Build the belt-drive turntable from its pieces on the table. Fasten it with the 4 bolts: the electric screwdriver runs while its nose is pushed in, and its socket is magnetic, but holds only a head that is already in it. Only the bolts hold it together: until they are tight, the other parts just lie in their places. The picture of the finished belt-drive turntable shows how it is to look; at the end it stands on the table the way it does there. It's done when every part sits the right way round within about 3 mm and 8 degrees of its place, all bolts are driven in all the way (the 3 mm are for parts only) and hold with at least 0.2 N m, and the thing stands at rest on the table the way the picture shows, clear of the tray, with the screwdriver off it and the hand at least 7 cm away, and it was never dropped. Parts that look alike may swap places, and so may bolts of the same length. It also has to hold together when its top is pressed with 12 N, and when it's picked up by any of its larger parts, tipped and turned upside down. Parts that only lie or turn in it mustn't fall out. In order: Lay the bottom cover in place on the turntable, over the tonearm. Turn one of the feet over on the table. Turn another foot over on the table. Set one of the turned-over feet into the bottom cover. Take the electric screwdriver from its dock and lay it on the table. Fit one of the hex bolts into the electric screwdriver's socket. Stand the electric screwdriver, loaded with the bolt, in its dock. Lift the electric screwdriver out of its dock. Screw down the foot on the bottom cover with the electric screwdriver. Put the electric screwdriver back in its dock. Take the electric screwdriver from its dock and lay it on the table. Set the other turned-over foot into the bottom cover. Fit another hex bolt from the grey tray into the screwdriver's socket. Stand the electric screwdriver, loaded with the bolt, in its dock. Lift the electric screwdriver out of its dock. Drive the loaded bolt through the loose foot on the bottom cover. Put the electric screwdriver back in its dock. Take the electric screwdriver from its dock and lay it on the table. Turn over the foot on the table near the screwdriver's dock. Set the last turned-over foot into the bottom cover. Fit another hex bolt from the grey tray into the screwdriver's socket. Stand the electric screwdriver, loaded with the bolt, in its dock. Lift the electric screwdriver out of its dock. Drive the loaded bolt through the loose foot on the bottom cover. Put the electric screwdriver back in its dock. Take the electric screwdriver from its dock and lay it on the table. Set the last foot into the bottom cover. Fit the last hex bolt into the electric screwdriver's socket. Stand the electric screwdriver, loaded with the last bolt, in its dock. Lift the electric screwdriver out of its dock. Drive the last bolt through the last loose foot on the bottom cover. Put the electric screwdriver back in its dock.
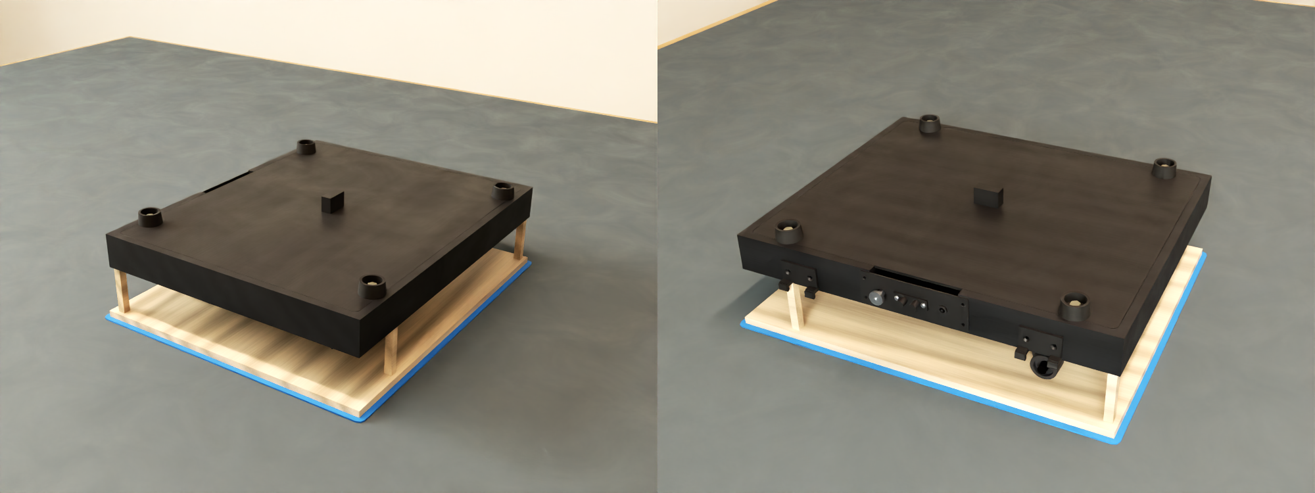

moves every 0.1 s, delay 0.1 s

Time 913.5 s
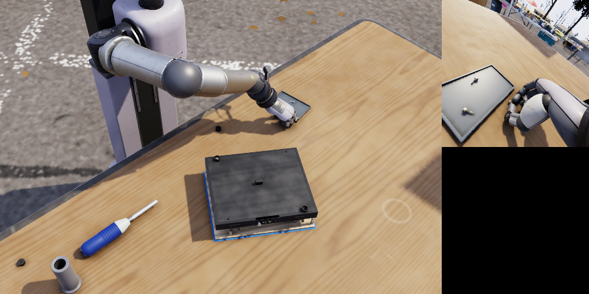C550 R554756493511595528586505450000t515531591i516548592m506536562r492534556e481675449

Rt500503500i500495500
hold
Rt500499500i500499500
Rt500501498i500498498m500500499r500500498
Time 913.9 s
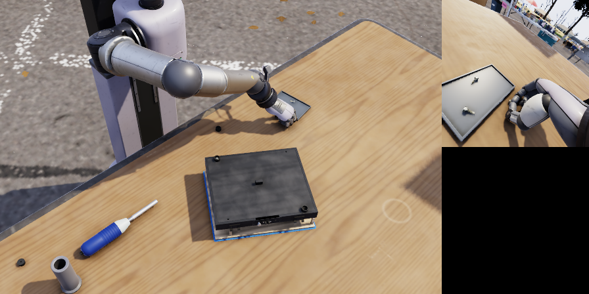C550 R554756493511595528586505450000t515533591i516544592m506536562r492534556e481675449

Rt500502498m500500498
Ri500497499m500500497r500500497
hold
R499499501m500500497r500500498
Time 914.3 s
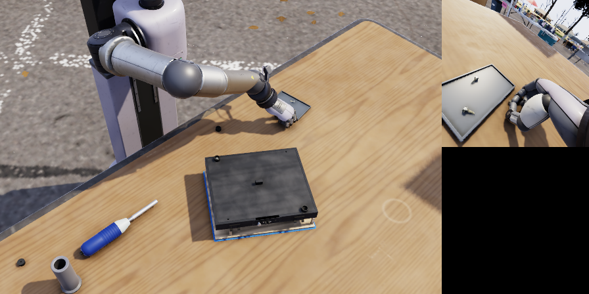C550 R554756493511595528586505450000t515533590i516544591m506536559r492534553e481675449

R499498501r500500498
R499496501m500500498r500500498
R500494501m500501498r500501498
R500491501
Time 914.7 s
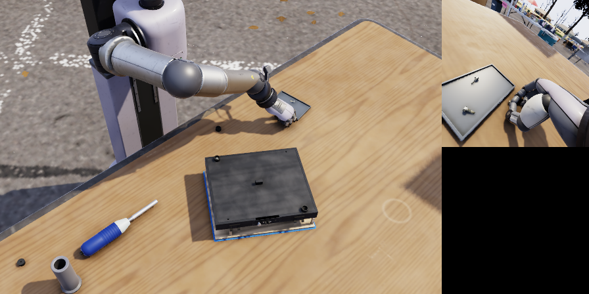C550 R554755493511595528586505450000t514533590i516543592m506536557r492534551e481674449

R500487500
R500482500e495491498
R500476500
R500472501t501503499
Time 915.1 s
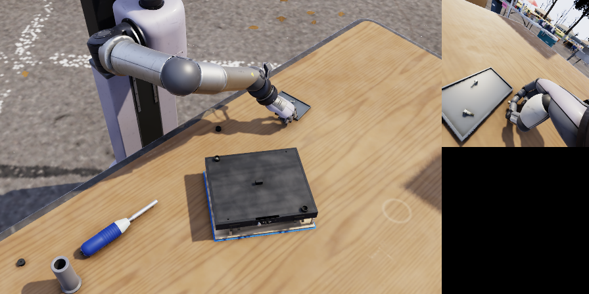C550 R554751493511595528586505450000t514533590i516543592m506537556r492535550e480671449

R500473501
R500481501
R500489501
hold
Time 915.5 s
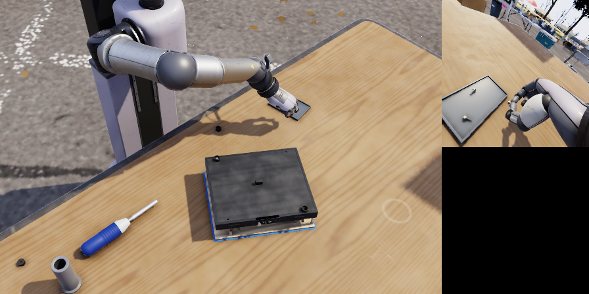C550 R554744493511595528586505450000t515533590i516543592m506537556r492535550e478667449

hold
hold
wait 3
Rt500502499
hold
